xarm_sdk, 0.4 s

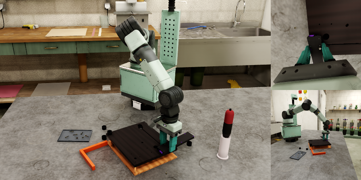R 361 379 66, -1 -1 -100, -19 -98 1, 41. Camera 1141 840 712, -71 -58 -40, -63 78 0
arm.set_servo_cartesian([360.6, 379.0, 65.5, 179.3, 0.2, -10.9])
arm.set_gripper_position(367)

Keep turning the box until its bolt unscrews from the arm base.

arm.set_servo_cartesian([355.5, 378.6, 65.4, 179.1, 0.4, 11.7])
arm.set_gripper_position(278)
